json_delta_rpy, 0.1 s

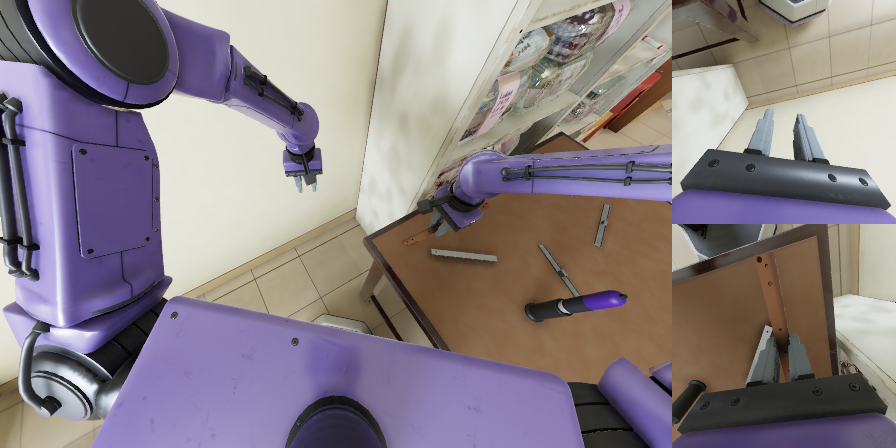R 436 -197 114, 0 1 -100, 81 59 1, 18. L 505 172 109, -1 1 -100, -28 96 1, 30. Base. Camera 115 12 639, 47 9 -88, 19 -98 0

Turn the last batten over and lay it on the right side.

{"right": {"position": {"x": -0.5, "y": -1.6, "z": 0.0}, "grip": 0.00}, "left": {"position": {"x": -0.3, "y": -1.0, "z": -0.7}}, "base": {"forward": 0.0, "left": 0.0, "turn_left": -3.3}}
